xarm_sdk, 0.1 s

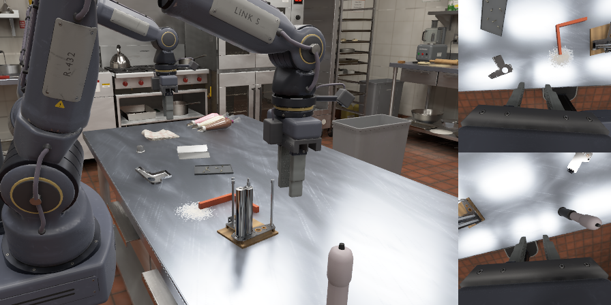R 431 -329 276, 0 0 -100, -17 -98 1, 34. L 434 329 276, 0 0 -100, -14 -99 0, 42. Base. Camera 59 -850 529, 42 86 -30, 90 -45 0
right.set_servo_cartesian([431.4, -329.1, 276.5, 179.7, 0.2, -10.1])
right.set_gripper_position(262)
left.set_servo_cartesian([433.7, 328.9, 276.1, 179.8, 0.0, -7.8])
left.set_gripper_position(323)
base.move(0.0, 0.0, 0.0)

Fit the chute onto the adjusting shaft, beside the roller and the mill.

right.set_servo_cartesian([431.5, -330.3, 276.2, 179.7, 0.1, -10.1])
left.set_servo_cartesian([433.8, 327.7, 276.5, 179.9, 0.0, -7.8])
base.move(3.5, 58.7, 0.0)
